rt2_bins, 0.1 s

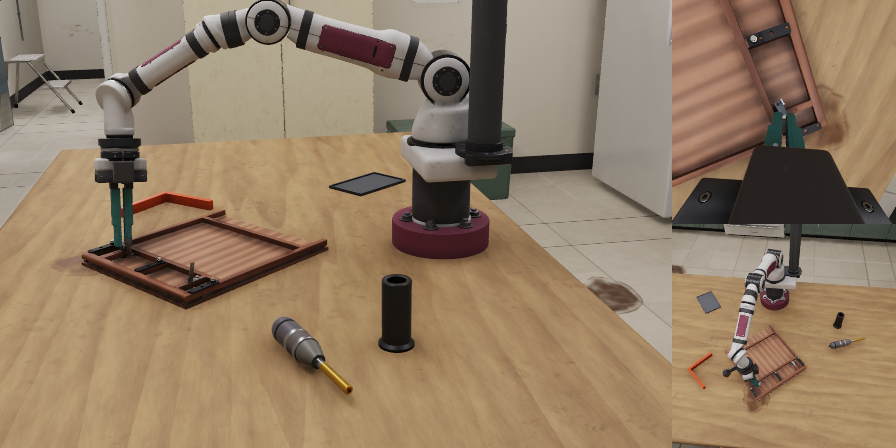R 549 -23 797, 5 22 -98, 96 25 10, 5. Camera 360 1285 1254, -13 -94 -33, -99 14 -2

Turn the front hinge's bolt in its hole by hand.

0 128 128 128 128 128 128 255
